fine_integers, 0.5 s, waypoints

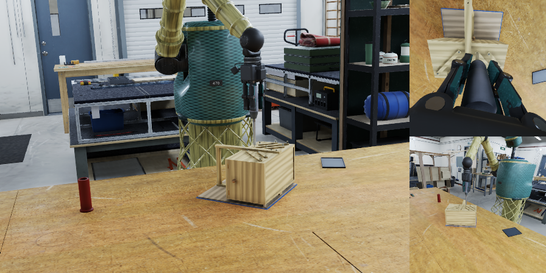R 726 111 324, 1 0 -100, -70 72 0, 32. Base. Camera 2517 -99 626, -97 1 -22, 3 100 -5
72581,11100,32390,-11758,29077,-19,3158,0,0,0

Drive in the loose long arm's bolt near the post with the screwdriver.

73036,10943,32349,-11786,29152,21,2284,1,1,1
